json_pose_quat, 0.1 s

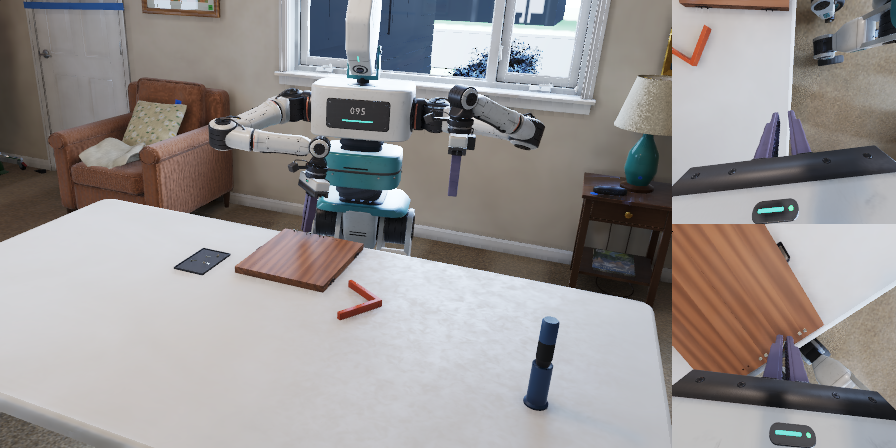R 323 -116 46, 10 -13 -99, -79 -61 0, 6. L 390 321 235, 0 0 -100, -100 0 0, 16. Base. Camera 2025 326 767, -91 -19 -37, -21 98 3
{"right": {"position": [0.323, -0.116, 0.046], "rotation": [0.034, 0.895, -0.438, 0.074], "gripper": 0.006}, "left": {"position": [0.390, 0.321, 0.235], "rotation": [0.000, 0.707, -0.707, 0.002], "gripper": 0.016}, "base": [0.000, 0.000, 0.000]}

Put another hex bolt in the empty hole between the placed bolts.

{"right": {"position": [0.322, -0.116, 0.043], "gripper": 0.000}}
